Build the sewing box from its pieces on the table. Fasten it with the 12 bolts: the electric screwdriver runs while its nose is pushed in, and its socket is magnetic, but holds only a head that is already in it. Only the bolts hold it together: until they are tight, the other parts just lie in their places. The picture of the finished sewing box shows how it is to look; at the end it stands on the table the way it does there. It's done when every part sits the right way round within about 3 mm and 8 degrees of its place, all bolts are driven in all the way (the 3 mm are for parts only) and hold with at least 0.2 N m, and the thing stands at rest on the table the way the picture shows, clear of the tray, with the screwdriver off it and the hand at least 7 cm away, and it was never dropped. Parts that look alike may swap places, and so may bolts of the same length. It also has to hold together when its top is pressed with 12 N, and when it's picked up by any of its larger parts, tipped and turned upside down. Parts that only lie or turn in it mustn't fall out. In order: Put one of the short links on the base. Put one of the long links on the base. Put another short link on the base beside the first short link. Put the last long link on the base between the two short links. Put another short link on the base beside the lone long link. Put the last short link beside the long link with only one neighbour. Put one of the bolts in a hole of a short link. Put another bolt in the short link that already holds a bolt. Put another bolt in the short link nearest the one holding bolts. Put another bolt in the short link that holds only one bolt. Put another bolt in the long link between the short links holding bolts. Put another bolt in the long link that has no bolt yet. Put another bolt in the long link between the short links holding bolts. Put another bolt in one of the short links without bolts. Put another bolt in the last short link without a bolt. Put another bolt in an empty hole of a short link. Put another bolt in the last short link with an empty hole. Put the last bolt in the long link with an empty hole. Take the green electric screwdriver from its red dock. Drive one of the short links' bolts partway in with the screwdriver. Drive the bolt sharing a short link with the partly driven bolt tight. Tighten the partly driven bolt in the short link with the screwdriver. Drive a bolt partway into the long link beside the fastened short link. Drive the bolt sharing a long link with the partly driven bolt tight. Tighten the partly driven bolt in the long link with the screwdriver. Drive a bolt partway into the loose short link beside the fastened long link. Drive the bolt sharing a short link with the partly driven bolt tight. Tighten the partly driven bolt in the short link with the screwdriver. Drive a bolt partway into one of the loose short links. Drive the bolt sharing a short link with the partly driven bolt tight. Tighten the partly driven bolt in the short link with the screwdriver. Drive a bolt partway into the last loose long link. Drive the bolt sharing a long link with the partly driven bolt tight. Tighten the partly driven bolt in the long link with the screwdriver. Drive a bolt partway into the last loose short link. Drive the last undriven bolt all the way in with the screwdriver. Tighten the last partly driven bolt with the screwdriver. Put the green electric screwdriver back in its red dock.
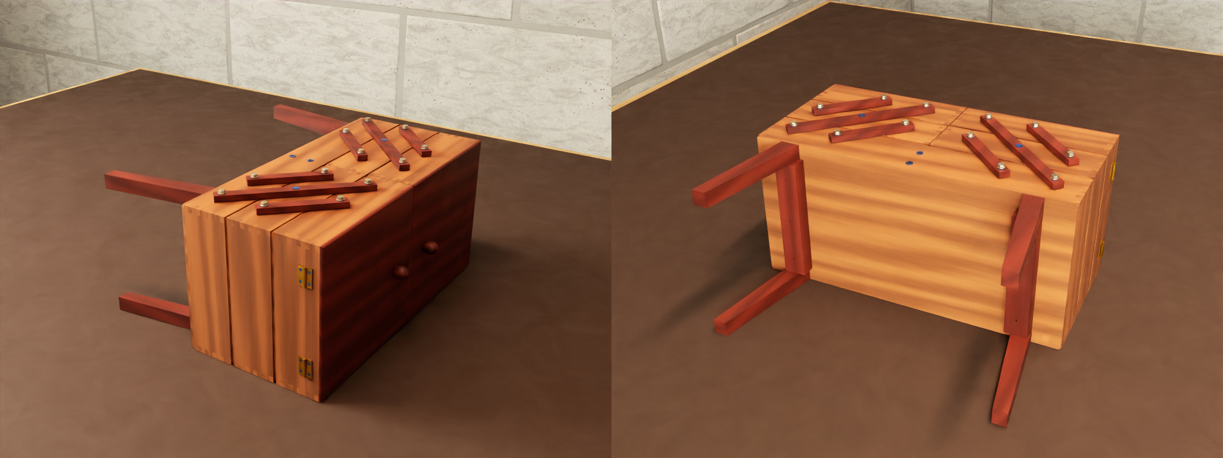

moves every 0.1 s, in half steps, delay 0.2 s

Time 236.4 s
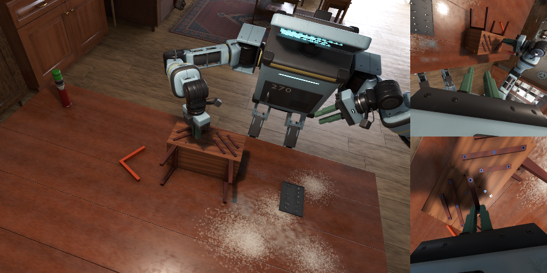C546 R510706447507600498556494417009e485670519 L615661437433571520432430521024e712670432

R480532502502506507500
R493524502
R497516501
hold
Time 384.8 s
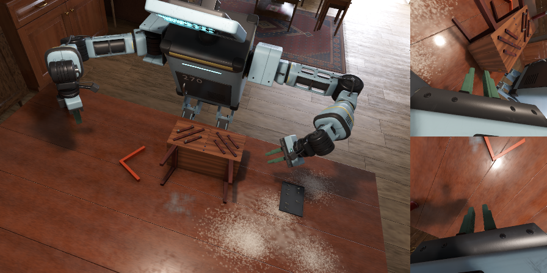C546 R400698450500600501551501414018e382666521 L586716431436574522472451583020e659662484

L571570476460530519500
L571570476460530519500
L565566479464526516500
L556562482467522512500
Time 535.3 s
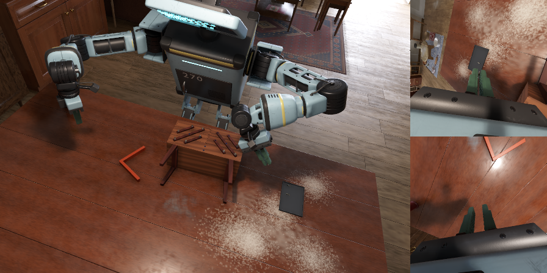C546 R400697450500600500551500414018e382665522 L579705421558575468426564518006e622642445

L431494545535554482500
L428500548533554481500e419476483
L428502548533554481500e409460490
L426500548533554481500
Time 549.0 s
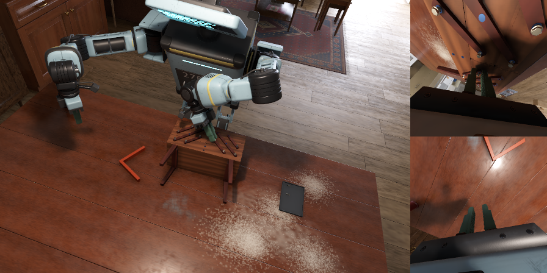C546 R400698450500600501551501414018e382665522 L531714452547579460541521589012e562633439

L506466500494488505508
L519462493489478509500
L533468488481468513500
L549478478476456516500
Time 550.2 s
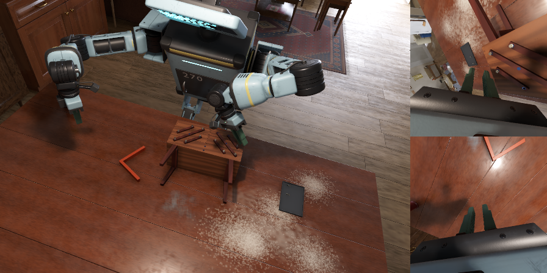C546 R400698450500600501551501414018e382665522 L561704440554577466456561566020e594624441

L578506466465444518500e595542518
L575512467464444516500
L570524472462446515500
L560538475462446515500
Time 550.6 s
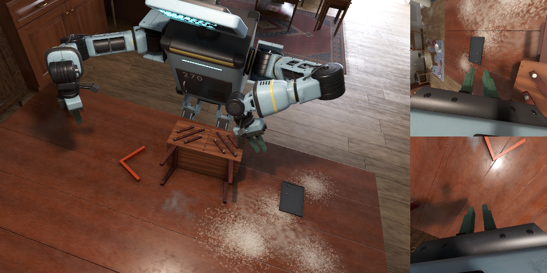C546 R400698450500600501551501414018e382665522 L578705432557576469427564523020e614628446

L552548476462446515500e542550507
L550556476462446513500e540562506
Re500498500 L552562476462446513500
L553562477460446514500e530550510
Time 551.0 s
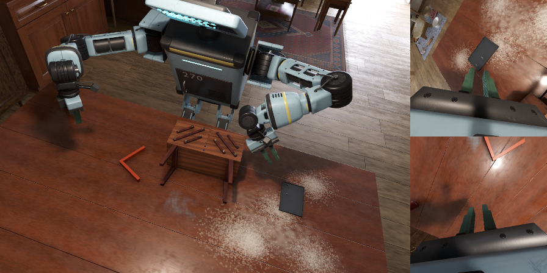C546 R400698450500600500551500414018e382665522 L591714427560575472420554473020e626638448

L552562476458446514500e532556512
Re500502500 L552570481460446513500
L548562480460448513500e527558515
Re499494502 L544560480461454511500e524562516
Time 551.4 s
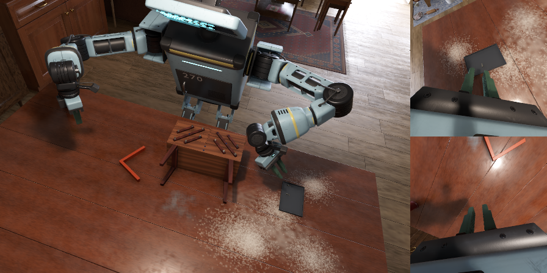C546 R400699450500600501551501414018e382665522 L603729422564573476436532430020e633650450

L540564486468458509500
L528550486472468508500e505532506
L518548495484480505500
L509530497491490501500e503524503
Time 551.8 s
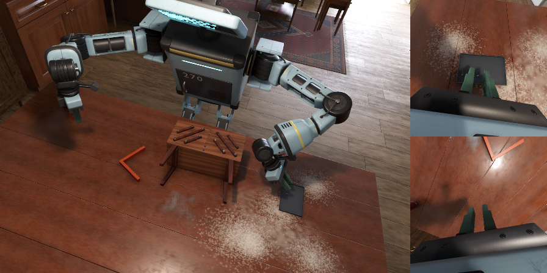C546 R400697450500600500551500414018e382664522 L612741418566572478463506407020e637661453

L503518499
L500508500
hold
hold
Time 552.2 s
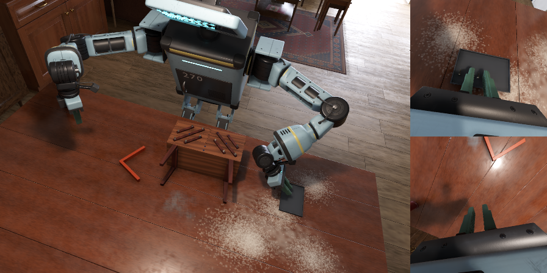C546 R400698450500600501551501414018e382665522 L614747418567571479470500405020e637667453

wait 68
L500500500499500502492
L500504500
L501510496500498500500
L499514496
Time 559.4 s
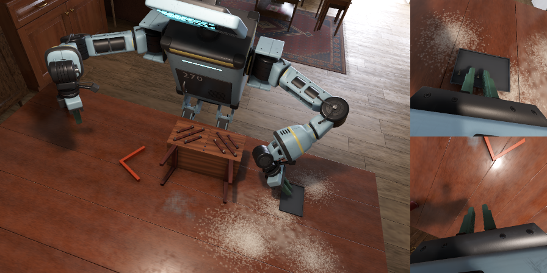C546 R400698450500600501551501414018e382664522 L614747418567572479470500405012e637667453

L497516497
L499514497
L501512498
hold
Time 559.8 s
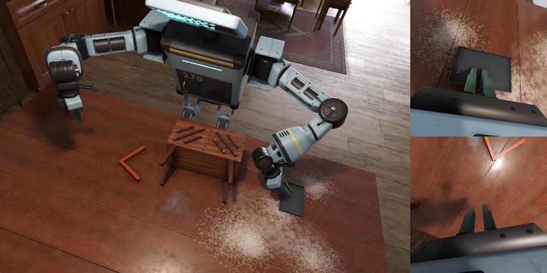C546 R400698450500600501551501414018e382664522 L613750417567571479470500404012e636668452

L500502500500498500488
hold
hold
hold
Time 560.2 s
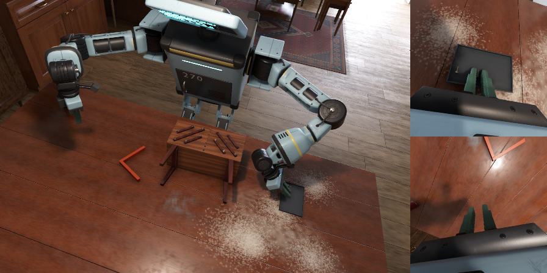C546 R400698450500600501551501414018e382664522 L613751417567571479471500404012e636669452

hold
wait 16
L500500500
L502494501
L499480502502504501500
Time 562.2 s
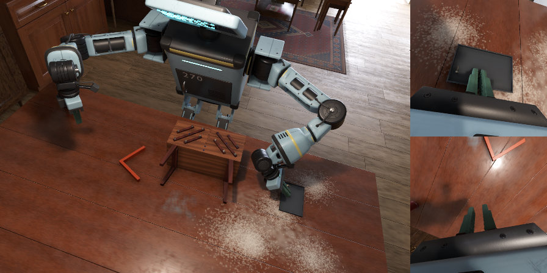C546 R400698450500600501551501414018e382664522 L613751417567571480471500404006e635669452

L492466506509506499500
L483454514518512497500
L475444519528522496500e501470498
L465436525539530496500
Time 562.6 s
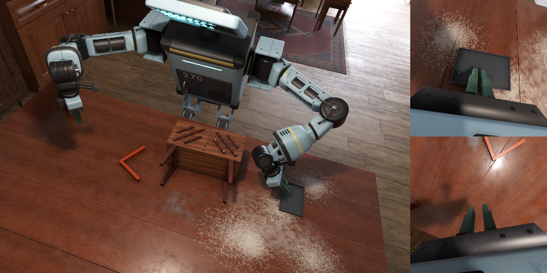C546 R400698450500600501551501414018e382664522 L612746418567572481468504405006e637667453

L455430528546536494500
L451428529550538495500
L453428529554540496500
L452428531553542498500
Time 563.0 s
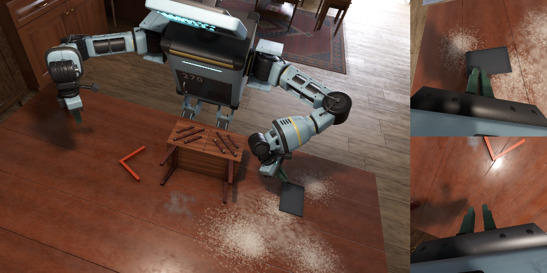C546 R400698450500600500551500414018e382665522 L604732423565575487447532421006e636661452

L449430534552542500500e471452485
Re501496503 L449432534552542502500e464440482
L448436532549540503500e459432485
L445450535551540504500e457448484
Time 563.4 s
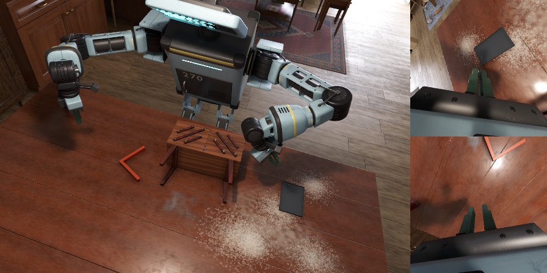C546 R400697450500600500551500414018e382664522 L593716430563577497428557460006e631653449

L439452535550542508500e450446484
L435468540548542509500
L431486545547542511500e442478477
L425500550549544511500e433478479
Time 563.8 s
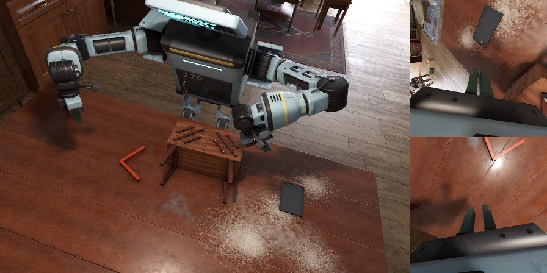C546 R400697450500600500551500414018e382665522 L581705438561579506421560507006e622640445

Re500498500 L421500550548544513500
L421500550548544515500
L420502548547544517500
L429510547545540516500
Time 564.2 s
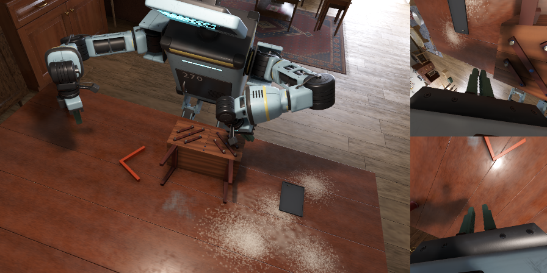C546 R400697450500600500551500414018e382665522 L564704449558580516426543552006e607635440

L437512541539536517500
L450518532531530514500
L466522523522520511500
L481522513513510506500
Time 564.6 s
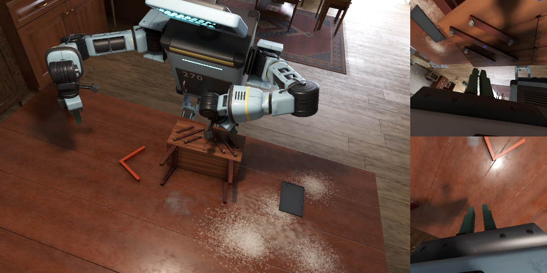C546 R400698450500600501551501414018e382664522 L549706458554580524443514581006e594640435

L492518504505504504500
L498512499
hold
hold
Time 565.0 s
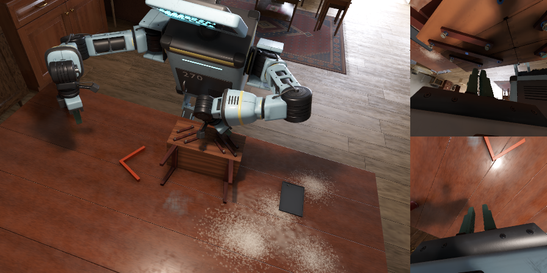C546 R400698450500600501551501414018e382664522 L546710460553580527449504586006e590644433

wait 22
L500502500
L500504500
L498508499502500501500
L498508499
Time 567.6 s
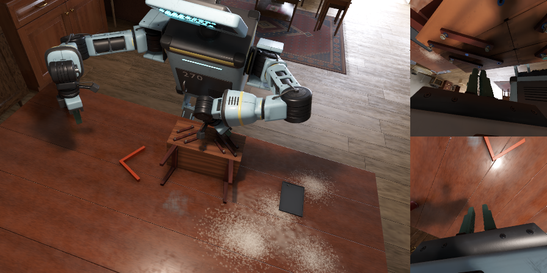C546 R400698450500600501551501414018e382664522 L546711460553580527449505586006e590645433

L500508500e496498501
L500506500
L500504500
hold
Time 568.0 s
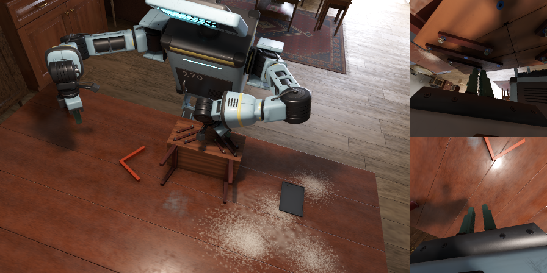C546 R400698450500600500551500414018e382664522 L546712460553580528449504586006e589646433

L500502500
L500502500
L500502500
L498502499
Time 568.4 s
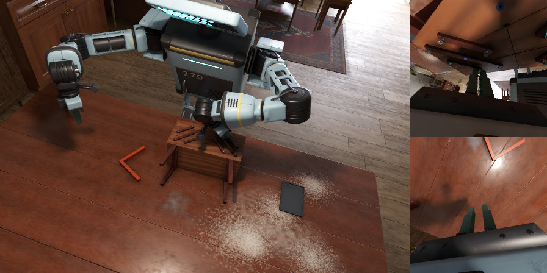C546 R400698450500600501551501414018e383664522 L546713460553580528449504586006e589646433

hold
hold
hold
L500504500
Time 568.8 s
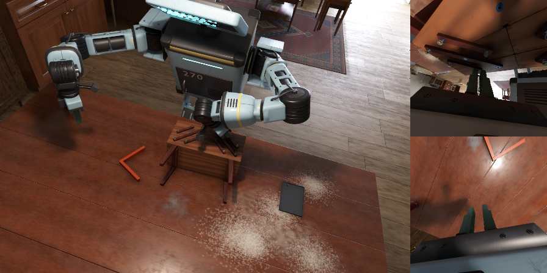C546 R400698450500600501551501414018e383664522 L546713460553580528449504586006e589646433

hold
hold
hold
hold
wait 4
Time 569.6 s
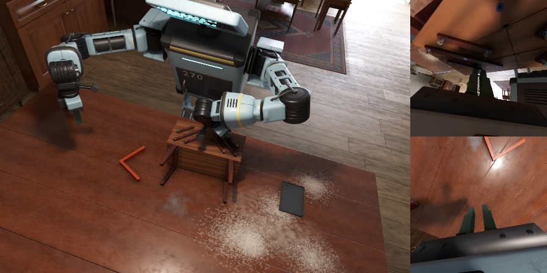C546 R400698450500600501551501414018e383664522 L546713460553580528449504586006e589646433

hold
L500498500
L500492500
L500486500
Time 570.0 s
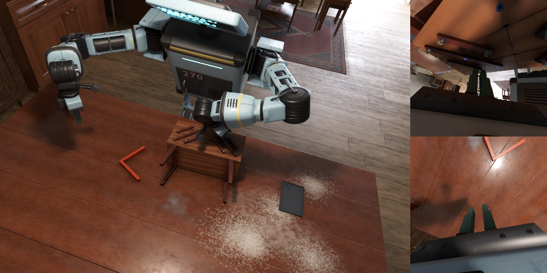C546 R400698450500600501551501414018e383664522 L546713460553580528449504586006e589646433

L500488500
L500494500
hold
hold
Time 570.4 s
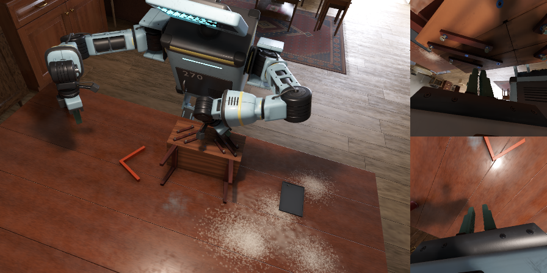C546 R400698450500600501551501414018e383664522 L545711460553580528449504586006e590645433

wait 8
L500502500
L500506500
L500508500
L500508500
L500508500
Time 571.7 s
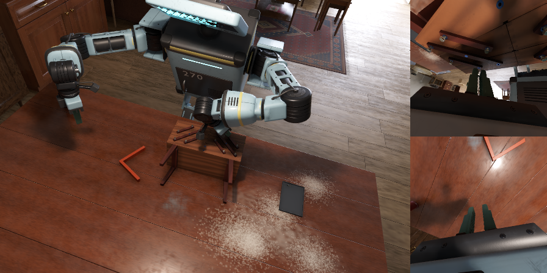C546 R400698450500600501551501414018e383664522 L546711460553580528449504586006e589645433

L500506500
hold
L499502497
hold
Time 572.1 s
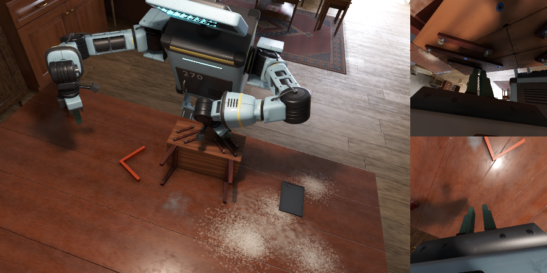C546 R400698450500600501551501414018e383664522 L546713460553580528449504586006e589646433

L502502501
hold
hold
hold
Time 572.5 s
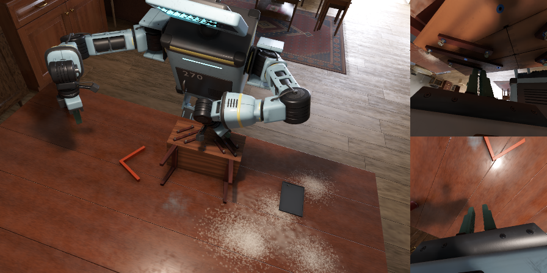C546 R400698450500600501551501414018e383664522 L546713460553580528449504586006e589646433

L500502500
L500504500
hold
hold
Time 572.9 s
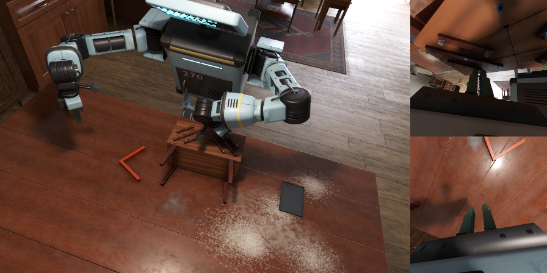C546 R400698450500600501551501414018e383664522 L546713460553580528449504586006e589646433

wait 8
L498502499
hold
L498502499
hold
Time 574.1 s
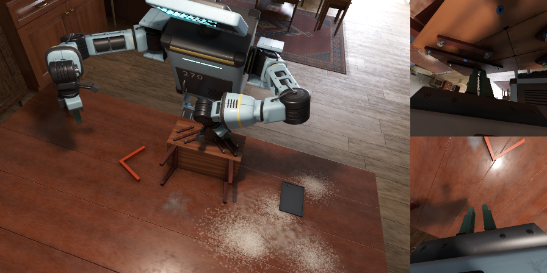C546 R400698450500600501551501414018e383664522 L545714460553580528449504586006e589646433

L500502500
L500504500
L500504500500500500514
L500502500500500500506
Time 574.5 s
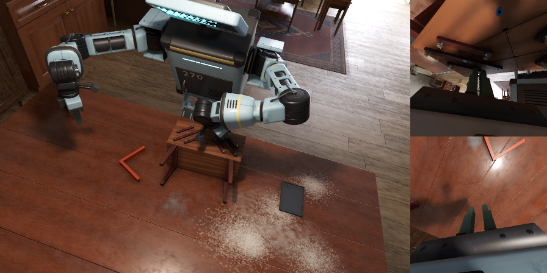C546 R400698450500600501551501414018e383664522 L545714460553580528449504586006e589646433

hold
hold
hold
hold
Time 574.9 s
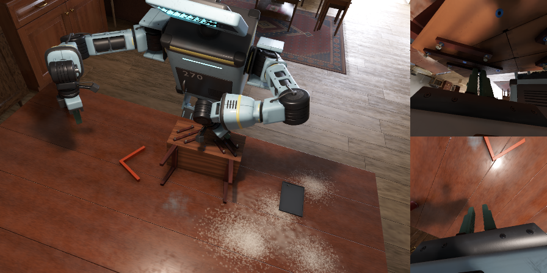C546 R400698450500600501551501414018e383664522 L545715460553580528449504586006e589647433

hold
hold
hold
hold
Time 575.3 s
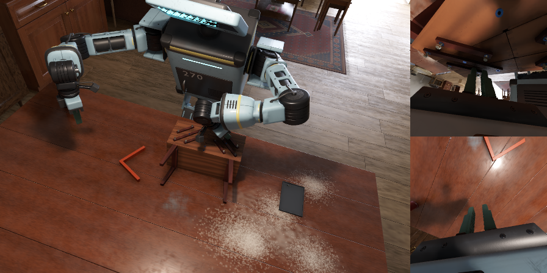C546 R400698450500600501551501414018e383664522 L545715460553580528449504586012e589647433

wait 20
L500498500
L500492500
L502482501498498499500
L504472499495494496500
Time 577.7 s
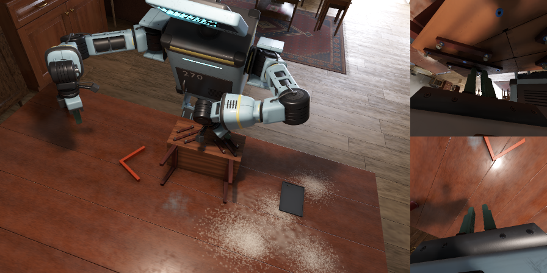C546 R400698450500600501551501414018e383664522 L545714460553580528449504586012e589647433

L512464495487488494508
L526464490478478489500
L541470482471468487500
L561480473463460484500e548462520
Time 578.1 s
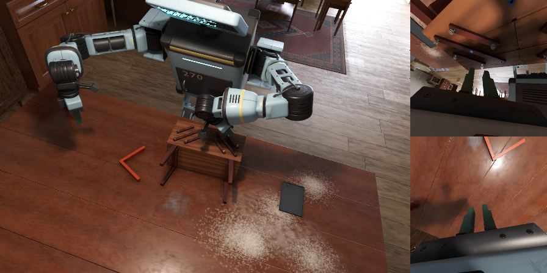C546 R400698450500600501551501414018e383664522 L547708459553581526444512582020e590643434

L574490465458456480500
L581496463455454482500
L583500463453454483500
L583498463453454483500
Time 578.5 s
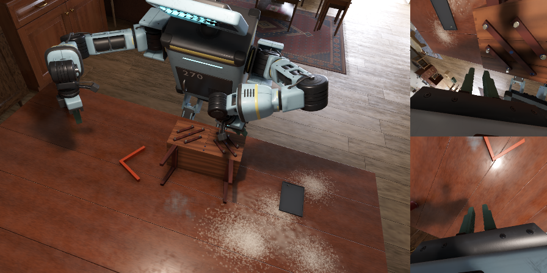C546 R400698450500600500551500414018e383663522 L561704453557580519426540554020e601635438

L580502465452454485500e561490532
L579510464450454486500
L575522467450454486500
L569536469451454489500
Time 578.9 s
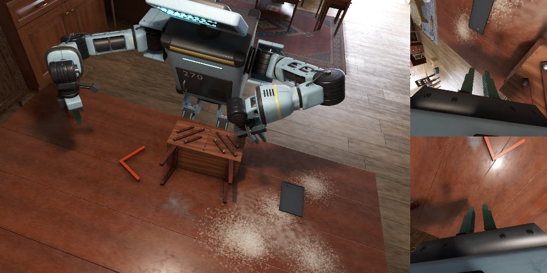C546 R400698450500600501551501414018e383664522 L579705445560579511420560507020e616633444

L563550472451456491500
L560560475448456492500
L558568476447456494500e534548511
L553570477447456496500
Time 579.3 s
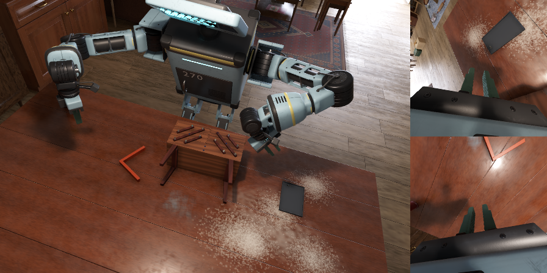C546 R400698450500600501551501414018e382664522 L594713439564577503431559458020e627637449

L552568476447456496500e532556512
Re500496500 L552566475446456498500e538566518
L552566475448458500500e540574525
L548562475451462501500e530562524
